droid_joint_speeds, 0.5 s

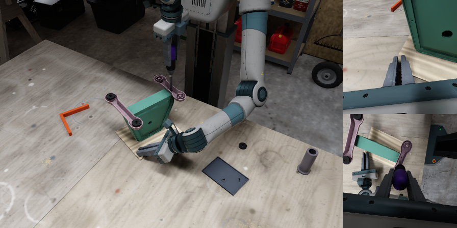R joints 110 -1 -99 95 -66 82 6, 472 124 342, -7 -4 -100, -99 8 7, 33. L joints 30 22 -24 73 -101 72 -71, 670 112 22, 16 -79 -60, -98 -19 -2, 8. Torso joints 753. Base. Camera 1257 616 976, -61 -38 -70, -53 85 0

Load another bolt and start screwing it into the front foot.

[0.00, 0.00, 0.00, 0.00, 0.00, 0.00, 0.00, 0.82, 0.00, 0.00, 0.00, 0.00, 0.00, 0.00, 0.00, 0.93, 0.000, 0.000, 0.000, 0.000]
